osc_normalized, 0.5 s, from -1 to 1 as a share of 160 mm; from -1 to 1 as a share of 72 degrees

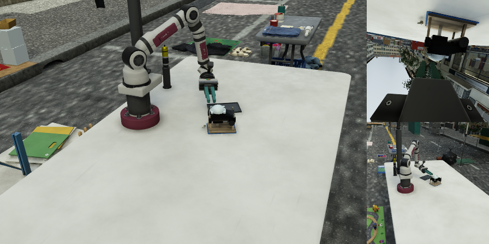R 304 80 876, 46 -87 -17, 88 48 -6, 12. Camera 815 -1242 1535, -39 79 -47, 91 42 -4

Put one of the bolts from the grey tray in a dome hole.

[-0.056, 0.128, 0.020, 0.102, 0.234, -0.097, 0.70]
